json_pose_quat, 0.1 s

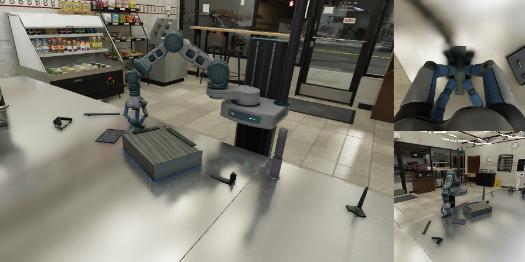R 389 -516 778, 0 0 -100, 59 -81 0, 28, tips 0 -22 156, 24 0 156, 0 24 156, -22 0 156. Base. Camera 1334 531 1358, -76 -50 -41, -57 82 5
{"arm": {"position": [0.389, -0.516, 0.778], "rotation": [0.000, -0.951, -0.308, 0.002], "gripper": 0.028, "thumb": [0.000, -0.022, 0.156], "index": [0.024, 0.000, 0.156], "middle": [0.000, 0.024, 0.156], "ring": [-0.022, 0.000, 0.156]}, "base": [0.000, 0.000, 0.000]}

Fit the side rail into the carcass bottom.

{"arm": {"position": [0.389, -0.515, 0.780], "rotation": [0.002, -0.951, -0.309, 0.003], "gripper": 0.013, "thumb": [0.000, -0.011, 0.151], "index": [0.007, 0.000, 0.148], "middle": [0.000, 0.006, 0.148], "ring": [-0.004, 0.000, 0.147]}}
